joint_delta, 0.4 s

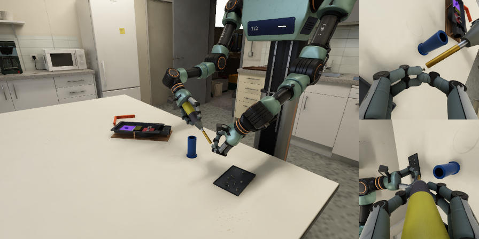R joints 24 -2 62 47 -86 88, 545 -45 929, 0 75 -66, 0 -66 -75, 28, tips 0 -22 145, 12 23 146, -12 22 146. L joints 21 -3 52 40 -69 43, 541 63 832, 13 -65 -75, -59 -66 47, 0, tips 0 5 129, 12 -3 130, -12 -2 129. Torso joints 868. Base. Camera 1102 527 1221, -59 -73 -35, -78 63 0

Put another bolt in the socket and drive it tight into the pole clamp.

R497496504496501502485t500523490i500479492m500481494 L499500501501500499500t500494496i500506497m500503498 B500500500
